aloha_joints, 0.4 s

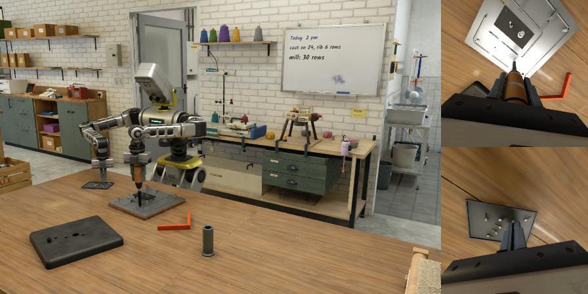R joints 73 43 -89 113 75 -86 21, 386 -148 31, 0 0 -100, -76 65 0, 3. L joints 97 43 -95 77 95 -91 54, 530 271 159, 0 0 -100, -36 93 0, 36. Torso joints 340. Base. Camera 1592 1381 666, -82 -52 -24, -54 84 0
[1.692, 0.756, -1.652, 1.340, 1.655, -1.595, 0.949, 0.33, 1.277, 0.758, -1.546, 1.978, 1.305, -1.495, 0.361, 0.03, 0.340, 0.000, 0.000, 0.000]

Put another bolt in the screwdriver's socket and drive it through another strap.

[1.649, 0.759, -1.641, 1.347, 1.629, -1.571, 0.954, 0.00, 1.287, 0.711, -1.476, 1.866, 1.484, -1.545, 0.426, 0.00, 0.350, 0.000, 0.000, 0.000]
